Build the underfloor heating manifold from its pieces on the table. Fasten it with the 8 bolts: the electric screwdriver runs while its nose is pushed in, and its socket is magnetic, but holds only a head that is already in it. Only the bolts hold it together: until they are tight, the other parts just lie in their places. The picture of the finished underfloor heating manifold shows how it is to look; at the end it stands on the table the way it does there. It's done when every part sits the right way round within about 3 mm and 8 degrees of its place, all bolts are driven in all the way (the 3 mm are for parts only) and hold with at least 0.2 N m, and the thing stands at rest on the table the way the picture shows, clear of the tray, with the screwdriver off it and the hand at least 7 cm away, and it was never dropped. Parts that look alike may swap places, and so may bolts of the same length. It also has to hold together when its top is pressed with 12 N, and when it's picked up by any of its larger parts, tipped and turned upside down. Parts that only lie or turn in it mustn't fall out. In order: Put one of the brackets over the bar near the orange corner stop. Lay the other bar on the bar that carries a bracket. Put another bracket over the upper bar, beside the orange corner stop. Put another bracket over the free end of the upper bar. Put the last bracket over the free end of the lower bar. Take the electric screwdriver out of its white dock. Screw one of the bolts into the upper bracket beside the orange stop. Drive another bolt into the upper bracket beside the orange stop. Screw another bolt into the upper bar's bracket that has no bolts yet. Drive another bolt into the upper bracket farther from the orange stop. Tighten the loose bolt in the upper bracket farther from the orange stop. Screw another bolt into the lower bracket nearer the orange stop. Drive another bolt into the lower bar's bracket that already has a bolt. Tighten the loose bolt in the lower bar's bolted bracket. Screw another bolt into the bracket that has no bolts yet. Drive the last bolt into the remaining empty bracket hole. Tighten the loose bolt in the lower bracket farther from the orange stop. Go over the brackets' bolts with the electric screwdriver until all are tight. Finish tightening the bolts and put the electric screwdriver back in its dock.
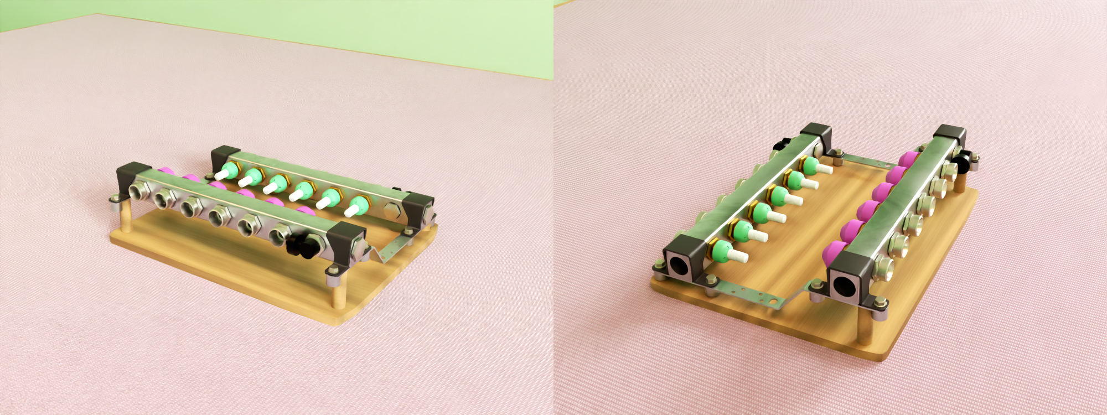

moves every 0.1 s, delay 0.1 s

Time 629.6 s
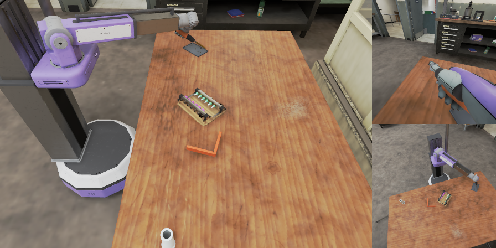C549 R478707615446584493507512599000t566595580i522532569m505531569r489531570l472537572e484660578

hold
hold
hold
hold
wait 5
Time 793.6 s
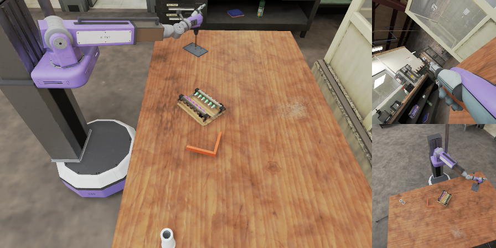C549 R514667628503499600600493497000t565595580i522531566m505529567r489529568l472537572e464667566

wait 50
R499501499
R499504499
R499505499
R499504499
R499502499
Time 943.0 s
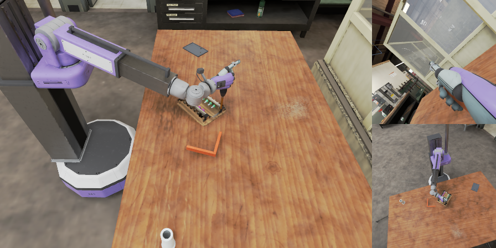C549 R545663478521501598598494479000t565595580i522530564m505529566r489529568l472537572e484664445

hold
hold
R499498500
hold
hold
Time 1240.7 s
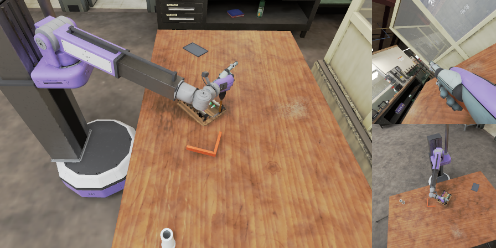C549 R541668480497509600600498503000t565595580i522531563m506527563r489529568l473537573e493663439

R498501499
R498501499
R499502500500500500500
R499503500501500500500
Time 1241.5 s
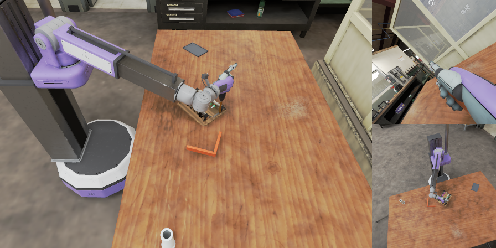C549 R541669480497509600600497504000t565595580i522531562m506527563r489529567l473537573e493665439

hold
hold
hold
hold
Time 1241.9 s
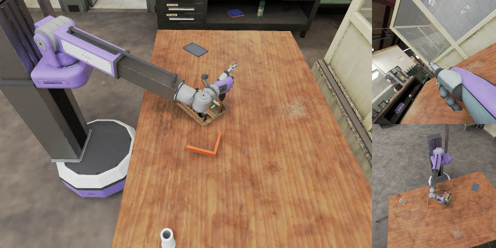C549 R541669480497510600600497503000t565595580i522531563m506527563r489529568l473537573e493665439

hold
hold
hold
hold
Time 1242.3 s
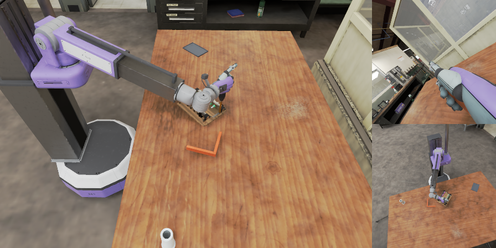C549 R541669480497510600600497503000t565595580i522531563m506527563r489529568l473537573e493665439

hold
hold
hold
hold
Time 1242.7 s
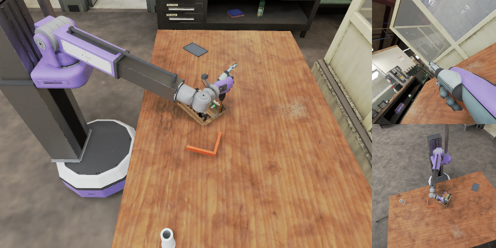C549 R541669480497510600600497503000t565595580i522531563m506527563r489529568l473537573e493665439

hold
hold
hold
hold
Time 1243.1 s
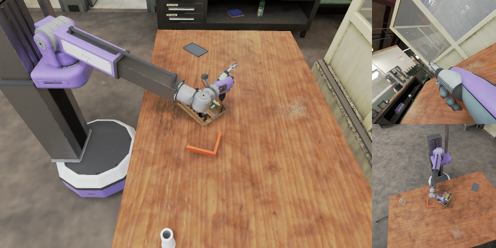C549 R541669480497510600600497503000t565595580i522531563m506527563r489529568l473537573e493665439

hold
hold
hold
hold
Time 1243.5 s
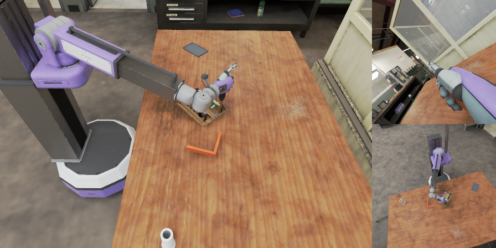C549 R541669480497510600600497503000t565595580i522531563m506527563r489529568l473537573e493665439

hold
hold
hold
hold
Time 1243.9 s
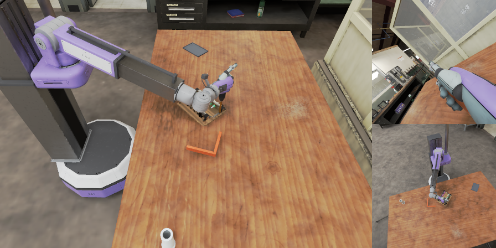C549 R541669480497510600600497503000t565595580i522531563m506527563r489529568l473537573e493665439

hold
hold
hold
hold
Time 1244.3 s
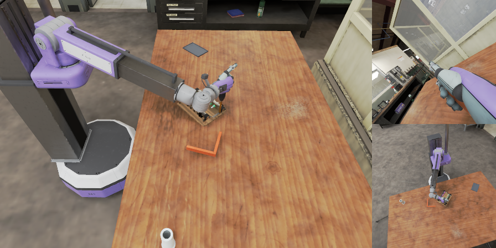C549 R541669480497510600600497503000t565595580i522531563m506527563r489529568l473537573e493665439

hold
hold
hold
R499499500501499500500
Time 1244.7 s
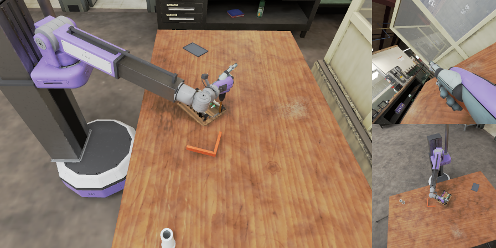C549 R541669480497510600600497503000t565595580i522531563m506527563r489529568l473537573e493665439

R499497500500498500500
R499497499500497501500
R499497499
R499496499500499500500
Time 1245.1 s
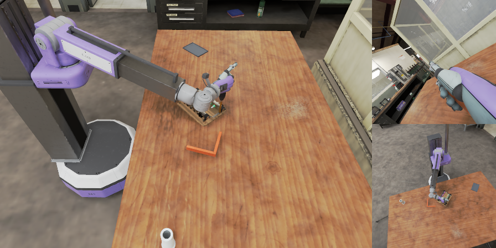C549 R541668480494510599600498506000t565595580i522531563m506527563r489529568l473537573e494664438

R498496500
R498495500
R498495500
hold
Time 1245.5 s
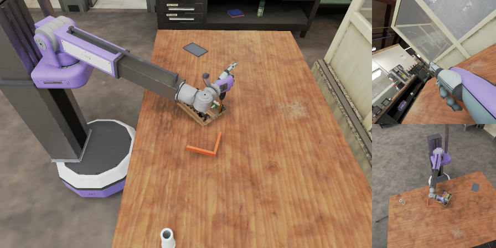C549 R541667480494509599600498506000t565595580i522531563m506527563r489529568l473537573e494663438

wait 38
R499497500
R499494501
R500488501
R502479502499502500500
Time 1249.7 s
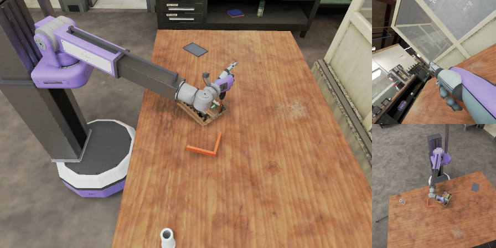C549 R541666480494509599600498506000t565595580i522531563m506527563r489529568l473537573e494661439

R507473505499505500500
R515481511500510500500
R522494515500515500500
R521509513500515500500
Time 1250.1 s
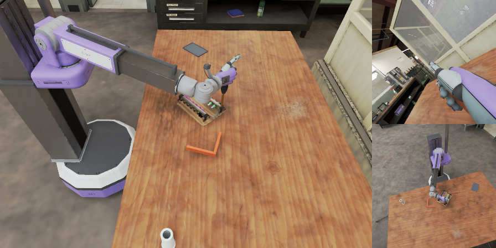C549 R546659483503510599600498497000t565595580i522531563m506527563r489529568l473537573e493656445

R515517510499512500500
R508518505499507500500
R502513502
R499506500
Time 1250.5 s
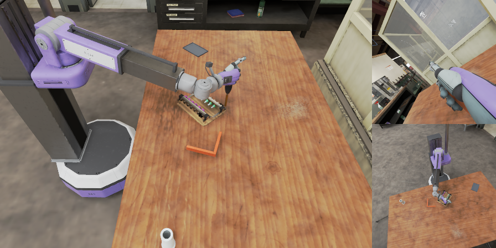C549 R552666487517509598599498483000t565595580i522531563m506527563r489529568l473537573e493661450

hold
hold
hold
hold
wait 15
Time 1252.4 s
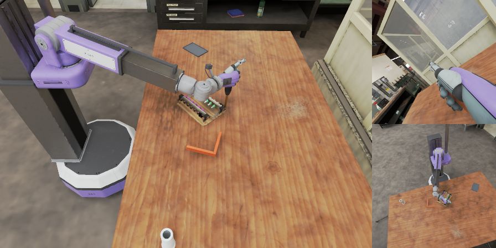C549 R552666486517510598599498483000t565595580i522531563m506527563r489529568l473537573e493662451

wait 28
R499500500
R499502499
R498503499
R498502499
R498501500
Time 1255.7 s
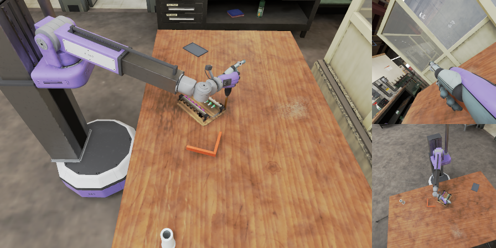C549 R552668486517510598599498483000t565595580i522531563m506527563r489529568l473537573e493663450

R499501500
R499502500500500500500
R499503500501500500500
R499504500502500500500
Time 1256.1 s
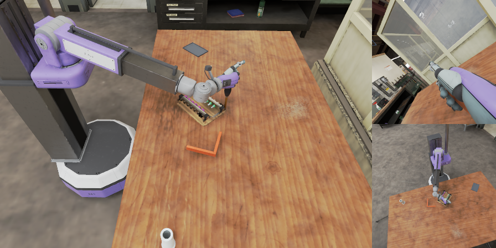C549 R552668486517510598599498483000t565595580i522531563m506527563r489529568l473537573e493664450

R500504499
hold
hold
R499502501
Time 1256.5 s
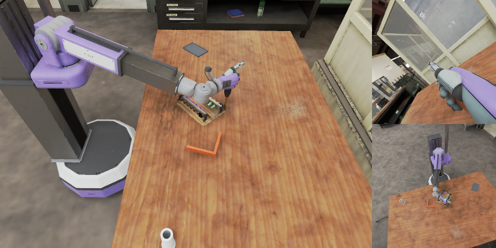C549 R552669486517510598599498483000t565595580i522531563m506527563r489529568l473537573e493665450

hold
R499501499502501500500
hold
hold
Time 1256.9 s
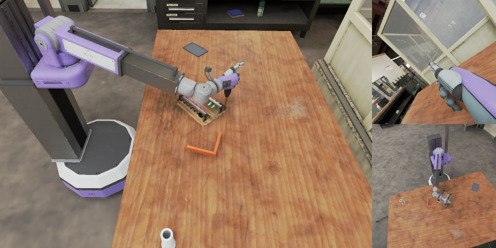C549 R552669486517509598599497483000t565595580i522531563m506527563r489529568l473537573e493665450

hold
hold
hold
hold
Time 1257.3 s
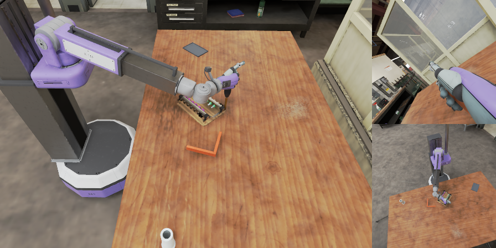C549 R552669486517509598598497483000t565595580i522531563m506527563r489529568l473537573e493665450

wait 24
R500500500501499500500
R499498500500498500500
R499497500500498501500
R498497500500498500500
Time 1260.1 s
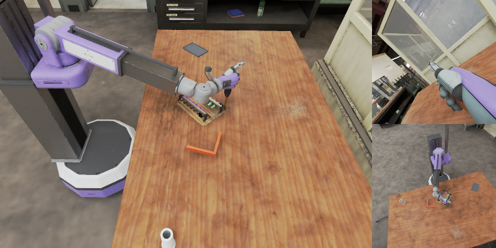C549 R552669486516510598599497484000t565595580i522531563m506527563r489529568l473537573e493664450

R498496499
R498496499500499500500
R498495500
R498495501
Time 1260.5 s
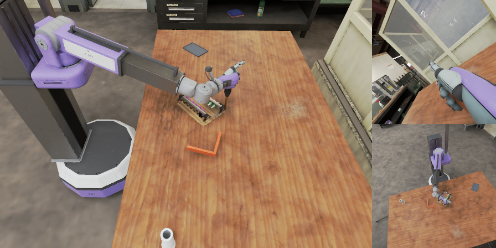C549 R551668486514509599599498486000t565595580i522531563m506527563r489529568l473537573e494664449

hold
R499498500
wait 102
R499497500
R500492500
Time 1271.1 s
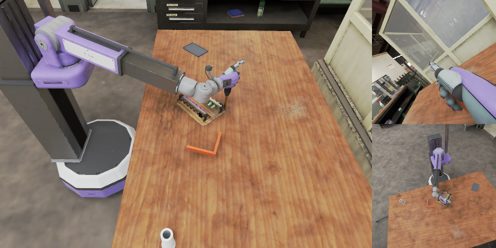C549 R551667486514509599599498486000t565595580i522531563m506527563r489529568l473537573e493663449

R499486500
R494477501499499500500
R485471502499497500500
R468471505500495500500
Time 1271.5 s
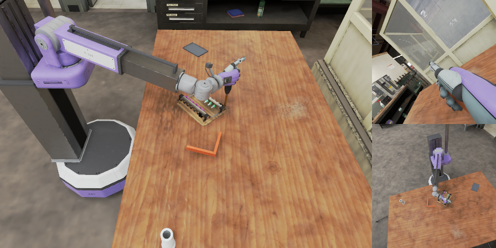C549 R550661486513510599599498487000t565595580i522531563m506527563r489529568l473537573e492656449

R454475507500494500500
R445480509500492500500
R443485509499491499500
R442490509499491499500
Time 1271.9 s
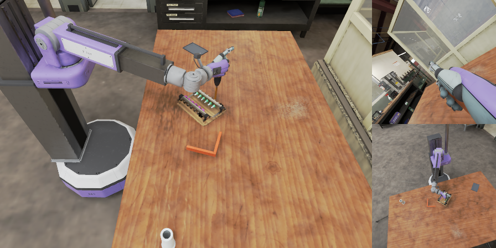C549 R531652489505509599600498496000t565595580i522531563m506527563r489529568l473537573e476649450

R442494509500491500500
R442499509500491500500
R444504510499490500500
R446509508499491500500
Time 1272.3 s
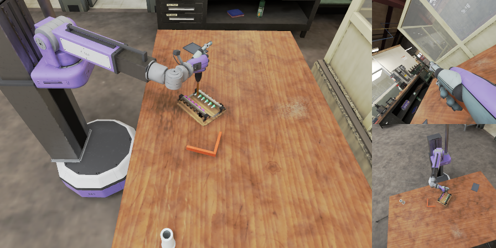C549 R505651494492509599600498508000t565595580i522531563m506527563r489529568l473537573e459649452

R450513507499491500500
R459516505500493499500
R471517503499494499500
R484516502
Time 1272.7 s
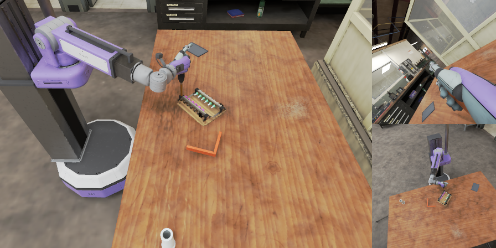C549 R489657496484509598599497516000t565595580i522531563m506527563r489529568l473537573e447654454

R494513501499498500500
R499507501
R500502500
hold
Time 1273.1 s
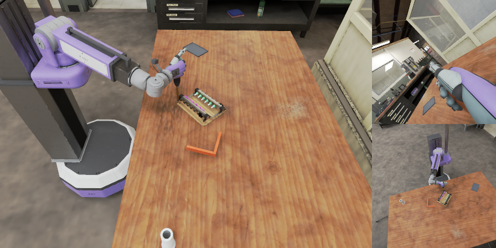C549 R486661496482509598598498518000t565595580i522531563m506527563r489529568l473537573e446657454

hold
hold
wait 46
R500501501
R500503502
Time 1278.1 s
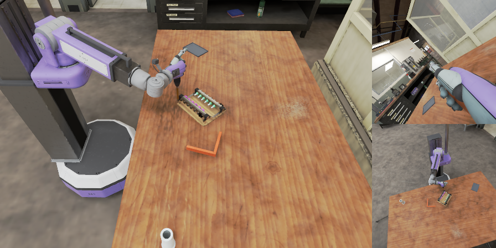C549 R486662496482509598598498518000t565595580i522531563m506527563r489529568l473537573e447657454

R501503501
R500501500
R500501500
R499502500
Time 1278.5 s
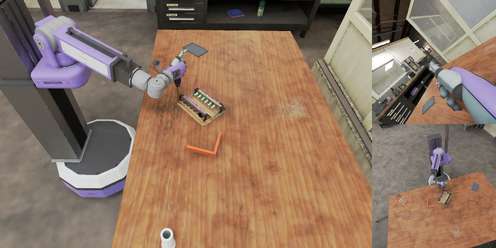C549 R487663497482509598598497518000t565595580i522531563m506527563r489529568l473537573e447658454

R500503500500500500500
R500504500501500500500
R500504501502500500500
hold
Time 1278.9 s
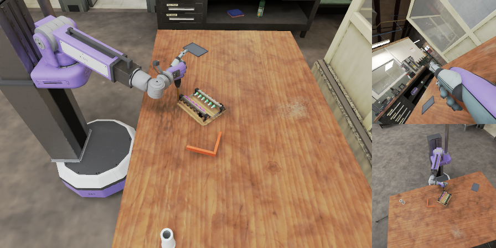C549 R487664497482509598598497518000t565595580i522531563m506527563r489529568l473537573e447659454

R500502500
hold
hold
hold
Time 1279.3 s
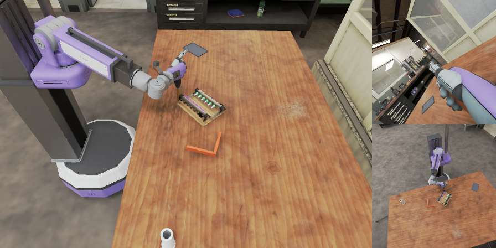C549 R487664497482509598598497519000t565595580i522531563m506527563r489529568l473537573e447659454

hold
hold
hold
hold
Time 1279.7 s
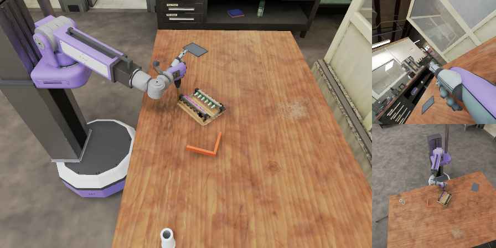C549 R487664497482509598598497518000t565595580i522531563m506527563r489529568l473537573e447659454

hold
hold
hold
hold
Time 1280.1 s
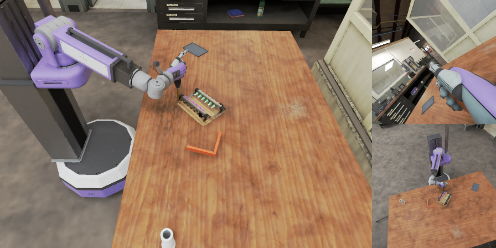C549 R487664497482509598598497518000t565595580i522531563m506527563r489529568l473537573e447659454

hold
hold
hold
hold
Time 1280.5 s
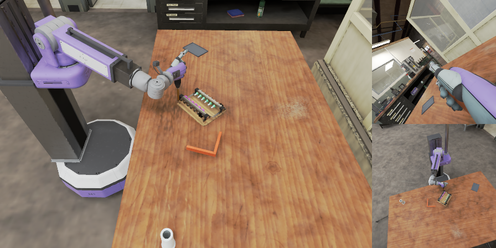C549 R487664497482509598598497518000t565595580i522531563m506527563r489529568l473537573e447659454

hold
hold
hold
hold
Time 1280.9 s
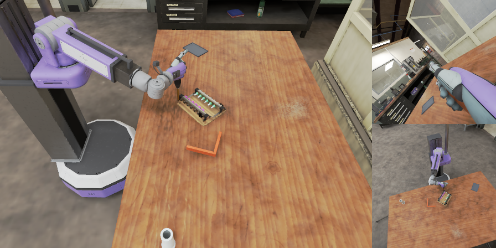C549 R487664497482509598598497518000t565595580i522531563m506527563r489529568l473537573e447659454

hold
hold
hold
hold
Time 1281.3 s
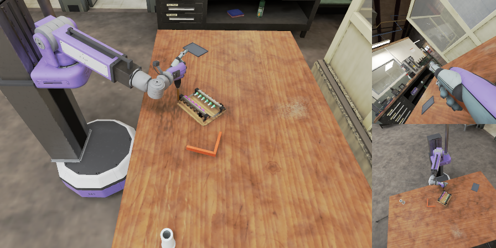C549 R487664497482509598598497518000t565595580i522531563m506527563r489529568l473537573e447659454

hold
hold
hold
hold
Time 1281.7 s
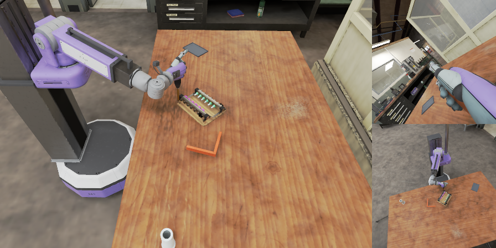C549 R487664497482509598598497518000t565595580i522531563m506527563r489529568l473537573e447659454

hold
hold
R499500500501499501500
R499498500500498501500
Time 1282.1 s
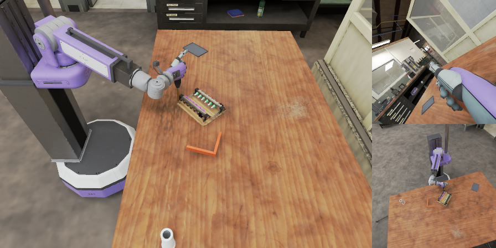C549 R487664497482510598598497519000t565595580i522531563m506527563r489529568l473537573e447659454

R499497500500497500500
R499497500
R499497499500499500500
R499496499500499500500
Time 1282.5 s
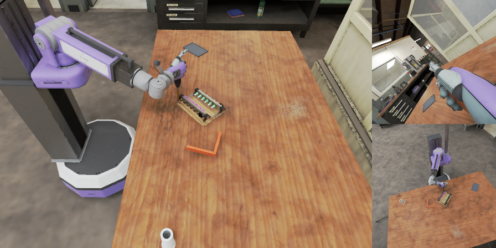C549 R486663497479509597598498521000t565595580i522531563m506527563r489529568l473537573e448658454

R499496500
R499496500
hold
hold
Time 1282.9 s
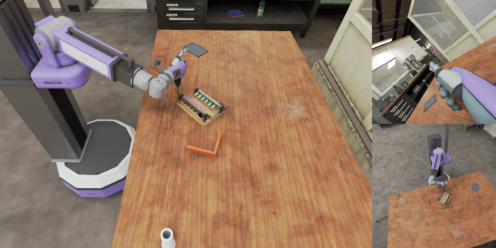C549 R486662497478509597597498522000t565595580i522531563m506527563r489529568l473537573e449658453

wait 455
R499495500
R499490500
R500482496499501500500
R502476489499504500500
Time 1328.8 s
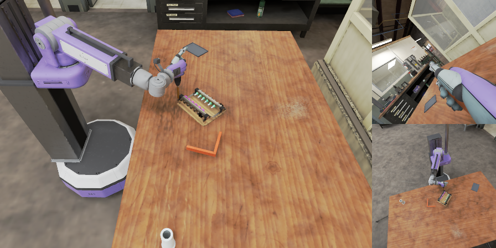C549 R486659496479509597598498522000t565595580i522531563m506527563r489529568l473537573e448655453

R505478474499509500500
R507486458500514499500
R509492447500518499500
R511494445500519500500
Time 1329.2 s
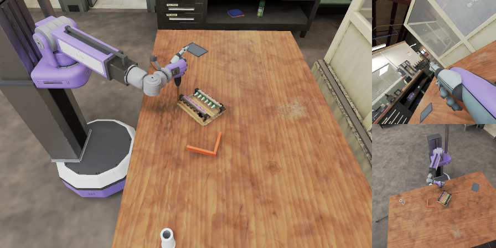C549 R490652481496510599600497504000t565595580i522531563m506527563r489529568l473537573e444650444

R511493446500518500500
R510492445500518500500
R509492444499518500500
R507493444499518500500
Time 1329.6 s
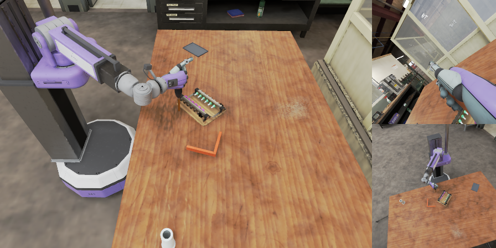C549 R496650459521509597598497479000t565595580i522531563m506527563r489529568l473537573e439648431

R506493445500518500500
R506493446500518500500
R506493447500517500500
R507493446499518500500
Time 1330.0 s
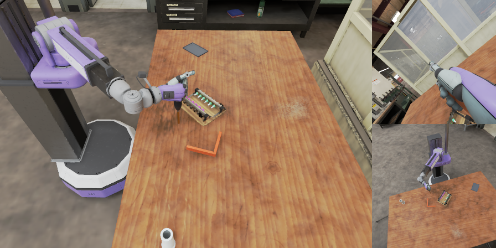C549 R499647436543509590590497457000t565595580i522531563m506527563r489529568l473537573e435646420

R507494446499518500500
R506494447500517500500
R504493446500517500500
R503493447500517500500
